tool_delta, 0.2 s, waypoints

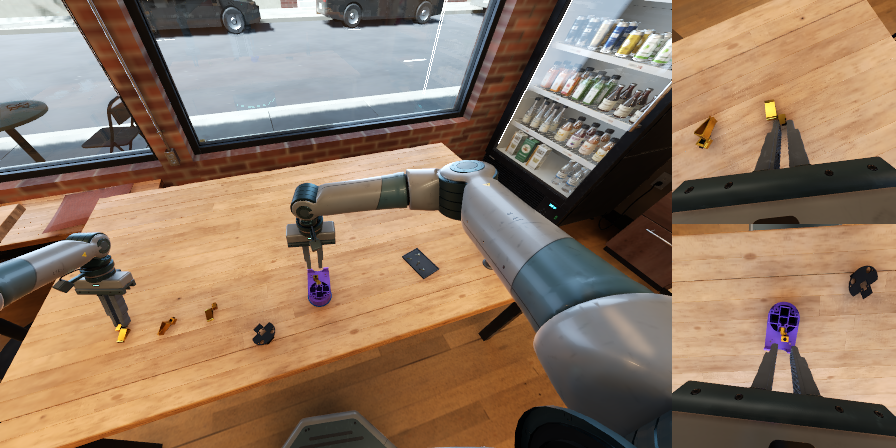R -66 652 447, 1 100 0, -100 1 -10, 23. L -648 753 306, 0 92 -39, -100 -1 -1, 12. Base. Camera 772, 0 73 69, 100 0 0

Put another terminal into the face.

R497491500500500500500 L502500494500500500489 B500500500
